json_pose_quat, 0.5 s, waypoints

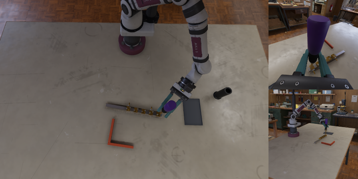R 466 144 161, 67 -56 -50, -64 -77 0, 29. Camera 559 9 781, -30 1 -95, -1 100 1
{"arm": {"position": [0.466, 0.144, 0.161], "rotation": [0.171, 0.813, -0.294, 0.472], "gripper": 0.029}}

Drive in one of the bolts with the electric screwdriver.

{"arm": {"position": [0.466, 0.144, 0.155], "rotation": [0.172, 0.814, -0.294, 0.471], "gripper": 0.000}}
